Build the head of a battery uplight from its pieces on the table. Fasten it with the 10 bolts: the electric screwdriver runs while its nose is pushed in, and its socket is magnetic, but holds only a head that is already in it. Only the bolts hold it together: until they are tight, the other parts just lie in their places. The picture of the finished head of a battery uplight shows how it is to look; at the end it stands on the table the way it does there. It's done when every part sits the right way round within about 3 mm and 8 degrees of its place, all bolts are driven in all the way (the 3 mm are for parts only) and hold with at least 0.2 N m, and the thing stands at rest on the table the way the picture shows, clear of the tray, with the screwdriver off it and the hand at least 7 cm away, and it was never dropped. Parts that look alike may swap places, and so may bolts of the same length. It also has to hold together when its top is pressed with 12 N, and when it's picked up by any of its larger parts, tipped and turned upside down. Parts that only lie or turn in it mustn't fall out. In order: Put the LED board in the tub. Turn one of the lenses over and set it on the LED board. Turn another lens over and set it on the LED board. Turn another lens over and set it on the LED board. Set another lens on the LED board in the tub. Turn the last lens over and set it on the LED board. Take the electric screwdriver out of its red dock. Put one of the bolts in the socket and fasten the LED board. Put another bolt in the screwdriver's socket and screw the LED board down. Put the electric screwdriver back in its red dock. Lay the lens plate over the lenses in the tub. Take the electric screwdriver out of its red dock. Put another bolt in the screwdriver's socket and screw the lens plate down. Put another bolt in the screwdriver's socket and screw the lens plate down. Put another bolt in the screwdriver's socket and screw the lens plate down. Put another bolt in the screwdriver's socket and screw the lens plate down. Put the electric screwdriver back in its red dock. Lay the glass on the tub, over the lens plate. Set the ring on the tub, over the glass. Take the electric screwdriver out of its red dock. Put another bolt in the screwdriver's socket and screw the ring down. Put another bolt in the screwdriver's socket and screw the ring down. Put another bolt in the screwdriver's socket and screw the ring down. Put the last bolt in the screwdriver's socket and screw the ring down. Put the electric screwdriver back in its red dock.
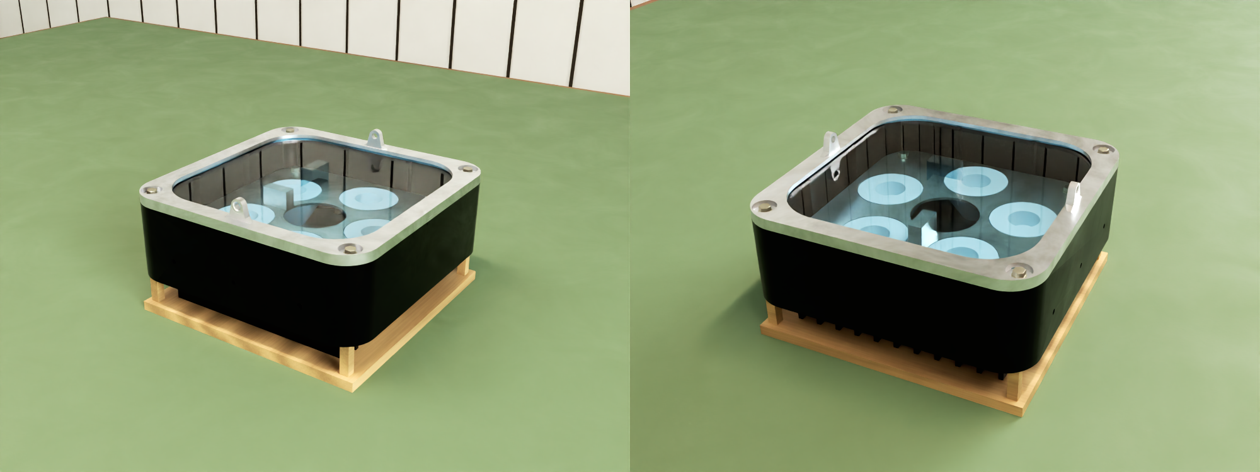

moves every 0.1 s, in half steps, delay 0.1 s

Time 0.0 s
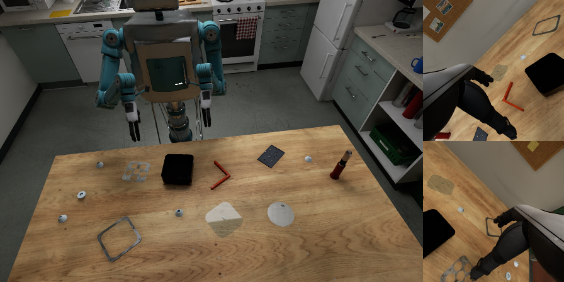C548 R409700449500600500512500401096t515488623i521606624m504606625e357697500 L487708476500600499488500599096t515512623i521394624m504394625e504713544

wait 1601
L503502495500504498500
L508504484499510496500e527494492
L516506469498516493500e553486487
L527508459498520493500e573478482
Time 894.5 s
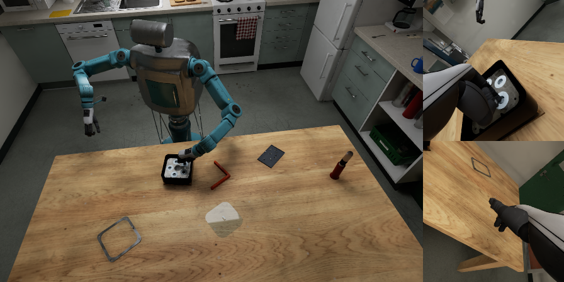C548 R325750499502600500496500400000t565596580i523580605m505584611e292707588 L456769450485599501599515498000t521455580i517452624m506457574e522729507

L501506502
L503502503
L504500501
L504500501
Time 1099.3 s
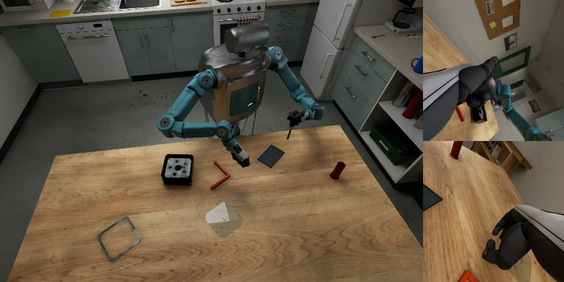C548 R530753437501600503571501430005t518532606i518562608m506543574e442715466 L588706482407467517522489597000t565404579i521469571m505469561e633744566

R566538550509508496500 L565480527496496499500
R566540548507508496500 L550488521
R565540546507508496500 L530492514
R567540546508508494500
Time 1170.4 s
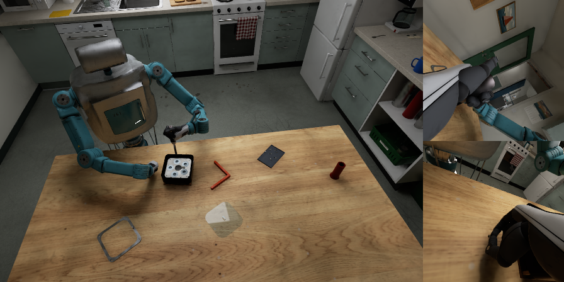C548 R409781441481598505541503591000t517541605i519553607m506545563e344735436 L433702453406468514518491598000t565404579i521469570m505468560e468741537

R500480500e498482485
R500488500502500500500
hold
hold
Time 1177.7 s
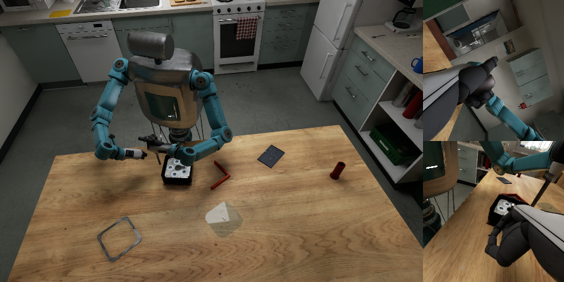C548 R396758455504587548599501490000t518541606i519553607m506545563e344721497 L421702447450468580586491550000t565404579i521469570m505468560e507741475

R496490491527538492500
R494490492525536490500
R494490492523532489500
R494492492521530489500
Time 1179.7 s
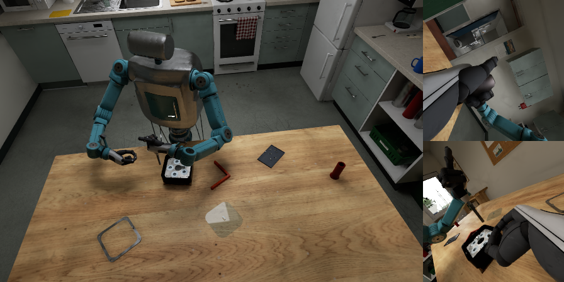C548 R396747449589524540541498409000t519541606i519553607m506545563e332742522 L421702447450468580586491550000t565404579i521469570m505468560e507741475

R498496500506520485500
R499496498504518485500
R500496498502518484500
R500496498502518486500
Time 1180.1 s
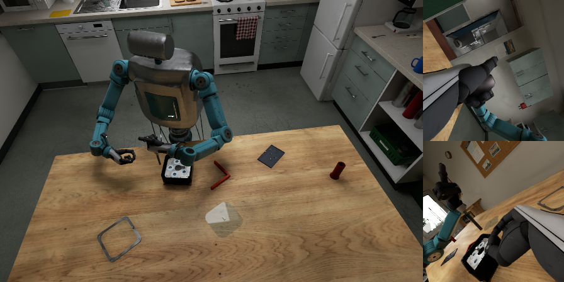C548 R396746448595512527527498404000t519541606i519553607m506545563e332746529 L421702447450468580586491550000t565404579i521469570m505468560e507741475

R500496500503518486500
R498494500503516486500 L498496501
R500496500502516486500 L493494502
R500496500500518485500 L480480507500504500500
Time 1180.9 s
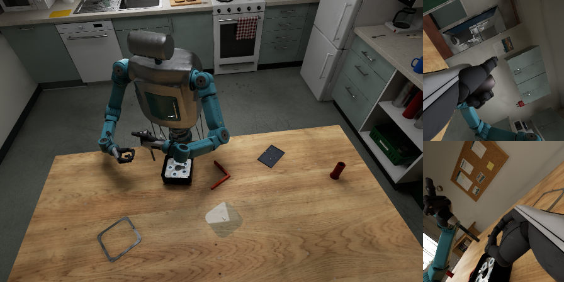C548 R396743446600491501501497400000t519541606i519553607m506545563e338754541 L413694450454467582588491546000t565404579i521469570m505468560e502739471

R500494498500518485500i504484487 L430440523500510498500
R500496500499514489500 L431440521499510498500
R502498500498512491500 L434440522498510500500
R502498500500508492500 L447450520500508500500
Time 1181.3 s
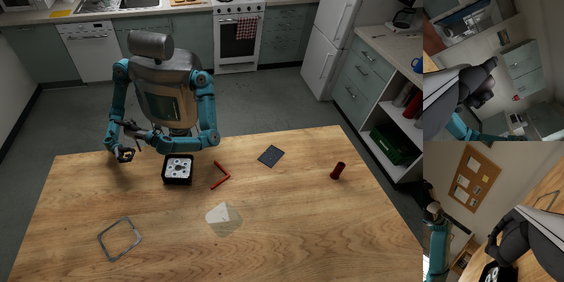C548 R396742446598482489488497401000t519541606i519553607m506545563e342758545 L398682455461468586592491538000t565404579i521469570m505468560e489733463

R500500500500506494500 L464464513500504500500
L480480507
hold
hold
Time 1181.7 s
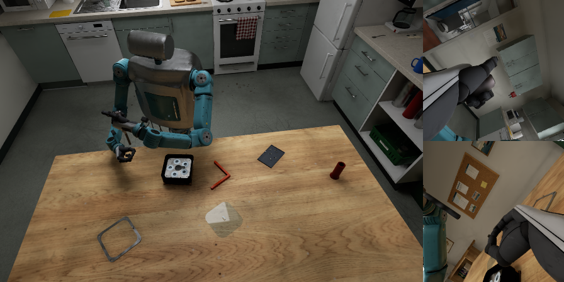C548 R396742445596477485484497401000t519541606i519553607m506545563e346759547 L390674458465468588593491534000t565404579i521469570m505468560e480728460

hold
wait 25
Rt502514492
L500500500498504500500
L502506499500510500500
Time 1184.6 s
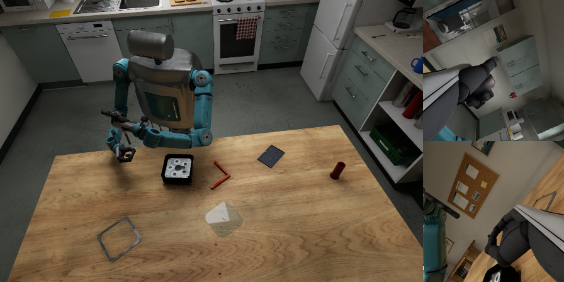C548 R396742445596477485484497401000t519541606i519553607m506545563e346759547 L390674458464468588593491535000t565404579i521469570m505468560e480728460

L504514499500518500500
L510528501498532500500
L512536501498542500500
L512538501500540500500
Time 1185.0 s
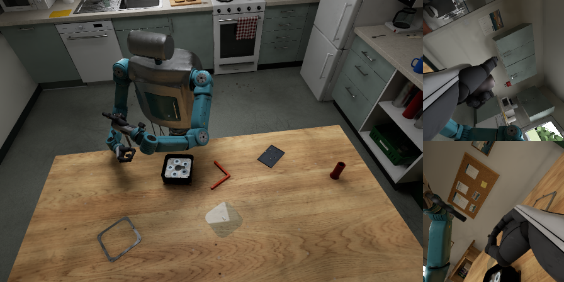C548 R396742445596477485484497401000t519541606i519553607m506545563e346759547 L392678459481468593598491517000t565404579i521469570m505468560e476727459

L510538502498532500500
L505532503498518500500
L501526502498508501500
L500518500
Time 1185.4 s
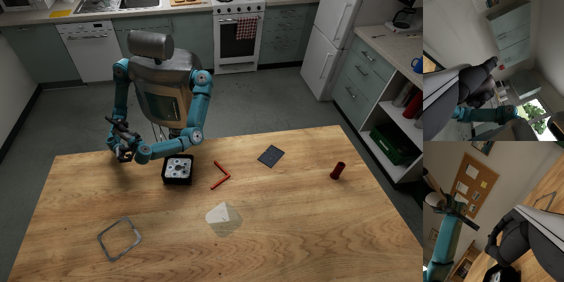C548 R396742445596477485484497401000t519541606i519553607m506545563e346759547 L394686459499467595600491498000t565404579i521469570m505468560e469725459

Rt501514492 L499512498
hold
hold
R500498500
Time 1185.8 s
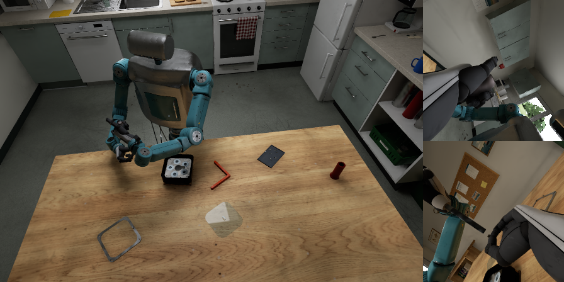C548 R396742445596477485484497401000t519541606i519553607m506545563e346759547 L394688459500468595600492497000t565404579i521469570m505468560e468726460

hold
hold
hold
hold
hold
hold
hold
hold
hold
hold
hold
hold
hold
Ri504484486
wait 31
R500496500499500504500
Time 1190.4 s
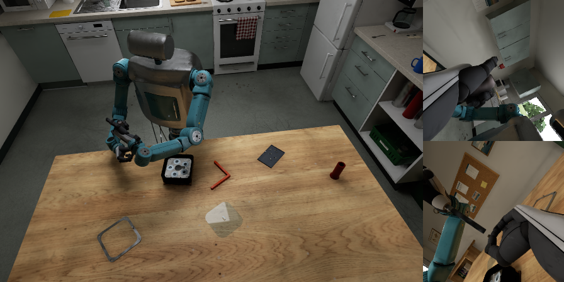C548 R396741445596477485484497401000t519541606i519553607m506545563e345759547 L394688459500468595600492497000t565404579i521469570m505468560e468726460

R498492500496502507500
R499490498494502507500
R499490498496502507500
R499490498
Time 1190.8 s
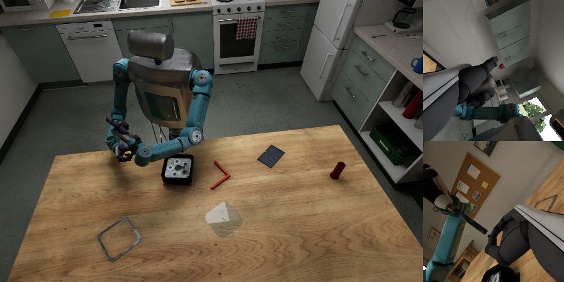C548 R396740445597481484483494402000t519541606i519553607m506545563e344759547 L394688459500468595600492497000t565404579i521469570m505468560e468726460

hold
R500498502
R498500501
R498500500
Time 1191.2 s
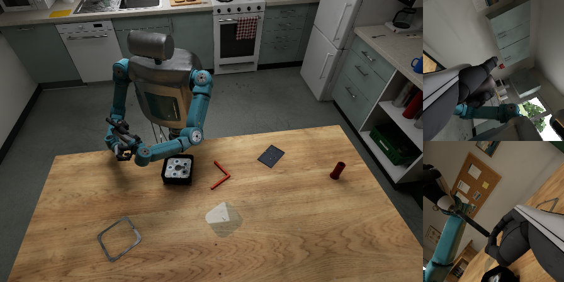C548 R396739445597483484483493402000t519541606i519553607m506545563e343758547 L394688459500468595600492497000t565404579i521469570m505468560e468726460

R499500498
R500498498
R502498499
hold
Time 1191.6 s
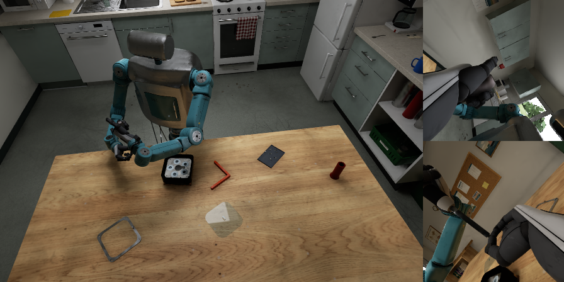C548 R395739445597482484483493402000t519541606i519553607m506545563e343758546 L394688459500468595600492497000t565404579i521469570m505468560e468726460

R504502501
R503502503
R501500504 L501498502
R497500503
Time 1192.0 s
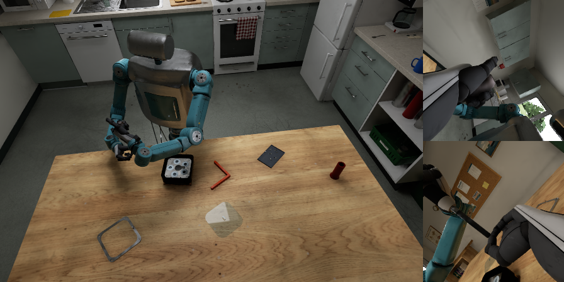C548 R396739445597482484483493402000t519541606i519553607m506545563e343758546 L394688459500468595600491497000t565404579i521469570m505468560e468726460

R496500501t500514492
R496500499
R497500497
R499500498 L500498500
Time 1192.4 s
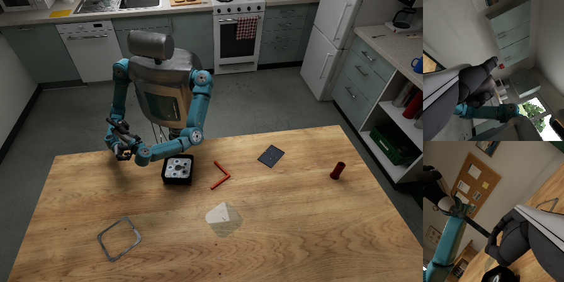C548 R395739445597483484483493402000t519541606i519553607m506545563e342758547 L394688459500468595600492497000t565404579i521469570m505468560e468726460

R501500496
R502500499
R504500501
hold
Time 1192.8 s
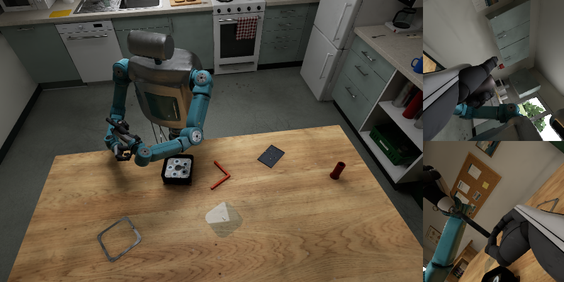C548 R396739444597483484483493402000t519541606i519553607m506545563e343758546 L394688459500468595600492497000t565404579i521469570m505468560e468726460

R500500502
hold
R498498501
hold
hold
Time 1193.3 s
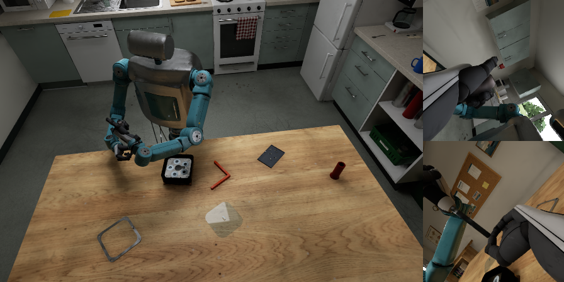C548 R396739445597483484483493402000t519541606i519553607m506545563e342758546 L394688459500468595600492497000t565404579i521469570m505468560e468726460

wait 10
Ri504483485
hold
R500500500t500510495i503488490
Rt500503499i501496498
Rt500499500i500501500
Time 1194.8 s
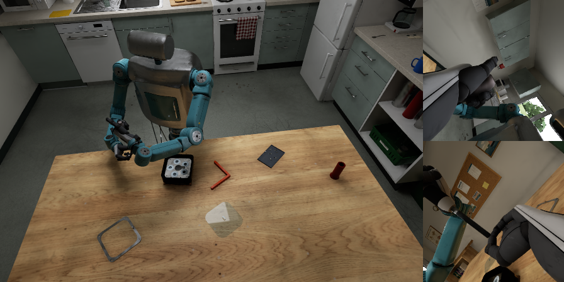C548 R396738445597482484483493402000t518541606i519553607m506545563e342758546 L394688459500468595600492497000t565404579i521469570m505468560e468726460

Rt500498500i500502500
Rt500497500i499503500
Rt500497500i499503500
Rt500494500i499506500m500499502
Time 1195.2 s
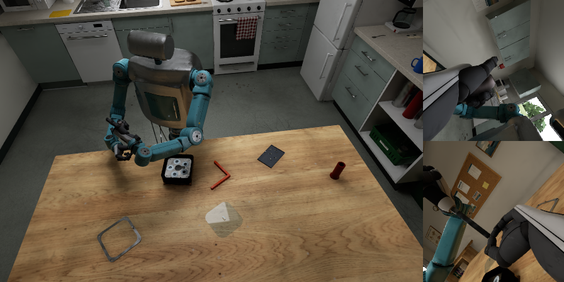C548 R396738445597482484483493402000t518539606i519556608m506545563e342758546 L394688459500468595600492497000t565404579i521469570m505468560e468726460

Rm500499506
Rm500498507
Rm500499507
Rt500498500i500501500m500500505
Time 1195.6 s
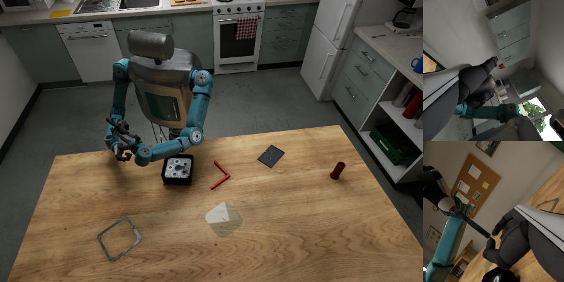C548 R396738445597482484483493402003t518534606i518561608m506543569e342758546 L394688459500468595600492497000t565404579i521469570m505468560e468726460

Rm500500502
Rm500501502
hold
R500502500
R500506500
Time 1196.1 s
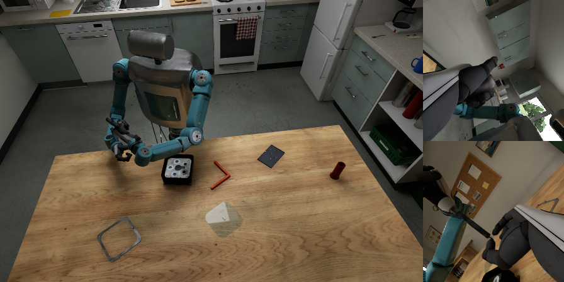C548 R395738445597483484483493402006t518532606i518562608m506543574e342758546 L394688459500468595600492497000t565404579i521469570m505468560e468726460

R500510500
R500512500
R500514500
R502512500
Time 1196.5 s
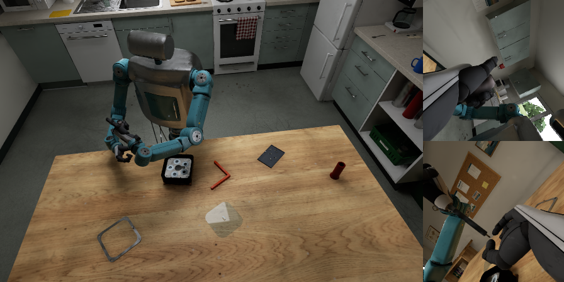C548 R395741445597483484483493402006t518532606i518562608m506544574e344758547 L394688459500468595600492497000t565404579i521469570m505468560e468726460

R502508500
hold
hold
hold
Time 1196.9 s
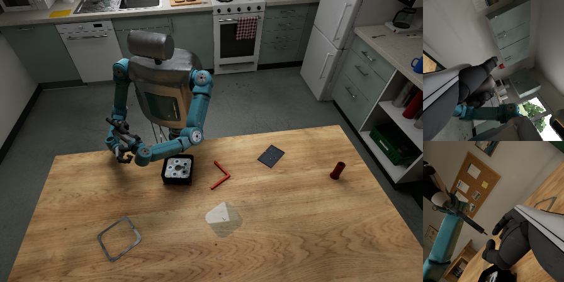C548 R396742445597482484483493402006t518532606i518562608m506544574e345759547 L394688459500468595600492497000t565404579i521469570m505468560e468726460

hold
hold
hold
hold
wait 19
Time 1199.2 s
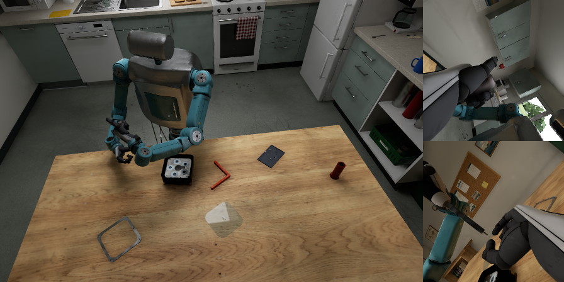C548 R396742445597483484483493402006t518532606i518562608m506544574e345759547 L394688459500468595600492497000t565404579i521469570m505468560e468726460

hold
hold
hold
hold
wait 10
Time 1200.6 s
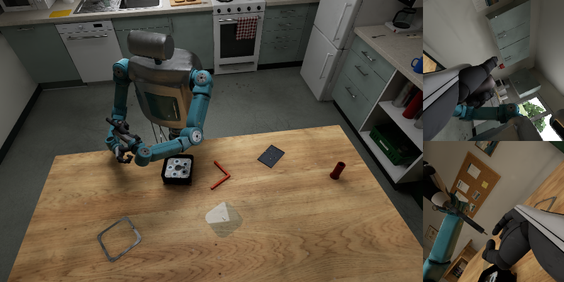C548 R396742445597483484483493402006t518532606i518562608m506544574e345759547 L394688459500468595600492497000t565404579i521469570m505468560e468726460

hold
hold
hold
hold
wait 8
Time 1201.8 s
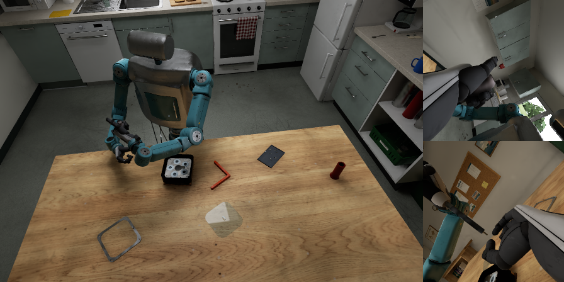C548 R396742445597483484483493402006t518532606i518562608m506544574e345759547 L394688459500468595600492497000t565404579i521469570m505468560e468726460

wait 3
R502502500 L500494500
R502504500 L500486500
R500508500 L500474502e506488493
R496514501500500502500 L501466502
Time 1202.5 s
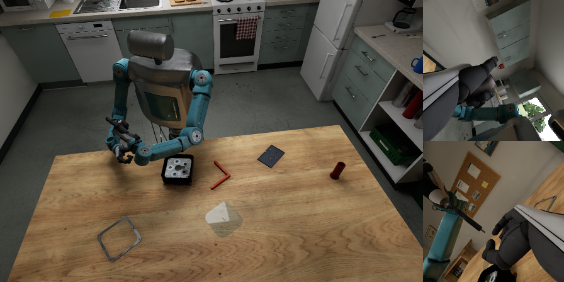C548 R396743445597483484483493402006t518532606i518562608m506544574e345759547 L394686459500468595600491497000t565404579i521469570m505468560e468725460

R486514505500500508500 L502468500
R470510511503500521500 L500478500
R452506519508500535500
R434502524509498546500
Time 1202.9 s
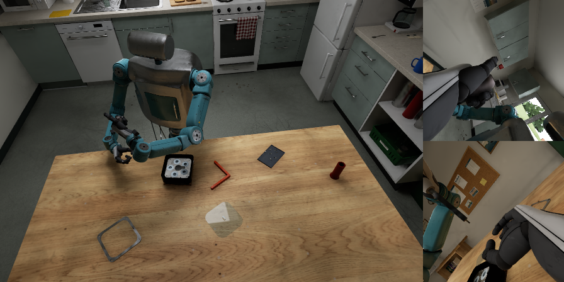C548 R391746447598494484483493402006t518532606i518562608m506544574e341758548 L395681459500468595600492497000t565404579i521469570m505468560e469722458

R425498526509498554500
R423496526510498558500e384402511
R423496526510498558500 L500498500500500500500
R423498526510498556500
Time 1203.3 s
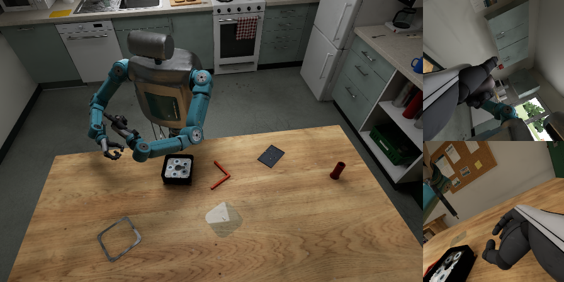C548 R375747452593534486487494401006t518532606i518562608m506544574e316741552 L394681459500468595600492497000t565404579i521469570m505468560e469722458

R427500527508498556500
R428496525508498558500
R428496525508498558500
R429498527508496558500
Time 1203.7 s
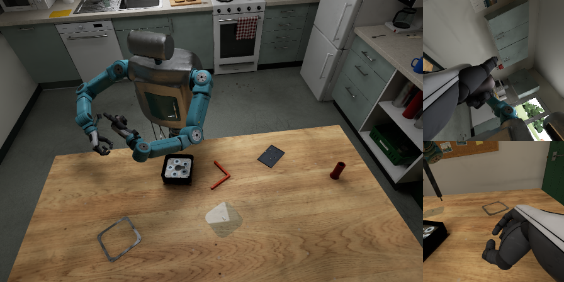C548 R358748458570571490490496401006t518532606i518562608m506544574e303724555 L394681459500468595600491497000t565404579i521469570m505468560e468722458

R429502529508496558500
R431502528506496557500
R434502524506496557500
R434504522506496557500
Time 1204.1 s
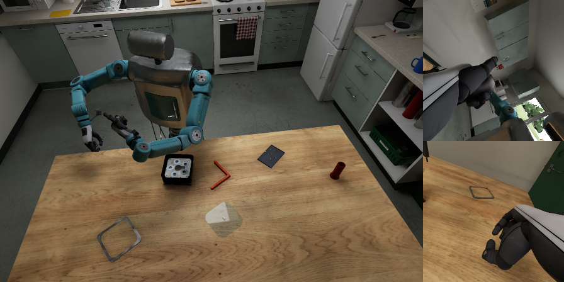C548 R341749465534594496494498400006t518532606i518562608m506544574e298714557 L394681459500468595600491497000t565404579i521469570m505468560e468722458

R442504518504496549500
R457502514504498534500
R475500508503498521500
R491500504
